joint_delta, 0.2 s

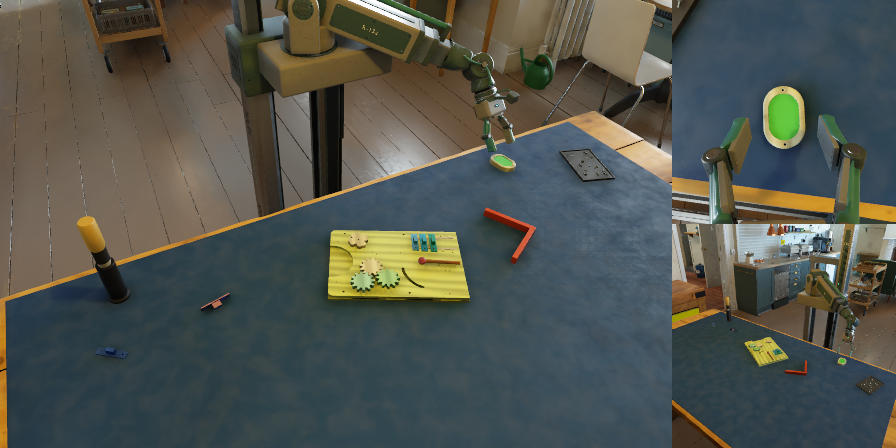R joints -59 69 27 23 -37 -50 -110, 430 428 61, 59 9 -80, 15 -99 0, 64. Torso joints 693. Base. Camera 1321 -543 872, -66 32 -67, 44 90 0

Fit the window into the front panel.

R508476507507490525509498 B500500500
